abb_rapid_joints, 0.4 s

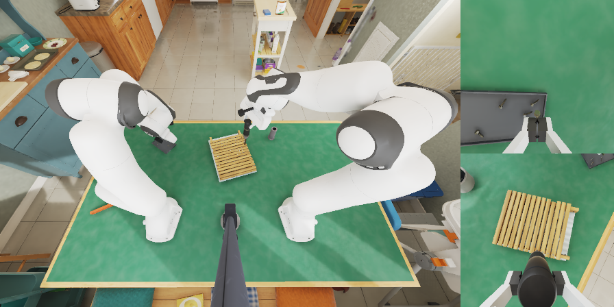R joints 8 -4 17 135 35 57 -117, 463 -97 1021, -23 40 -89, 87 50 0, 36. L joints 18 18 -22 145 57 26 94, 494 406 822, 7 -26 -96, -49 -85 19, 2. Head 0 60. Camera -94 0 1656, 50 0 -87, 0 -100 0
T_ROB_R: MoveAbsJ [8.2,-4.1,16.6,135.3,34.9,56.8,-116.9], vmax, fine, tool0;
T_ROB_R: g_MoveTo 36.3;
T_ROB_L: MoveAbsJ [18.1,17.7,-22.4,144.8,56.9,26.2,94.5], vmax, fine, tool0;
T_ROB_L: g_MoveTo 1.6;
Set_head [-0.1,60.0];

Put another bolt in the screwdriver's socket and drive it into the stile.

T_ROB_R: MoveAbsJ [8.3,-3.9,16.7,136.1,35.1,55.5,-117.3], vmax, fine, tool0;
T_ROB_R: g_MoveTo 26.2;
T_ROB_L: MoveAbsJ [12.4,14.2,-15.3,141.7,71.8,40.6,71.8], vmax, fine, tool0;
T_ROB_L: g_MoveTo 0.0;
Set_head [-0.1,60.1];
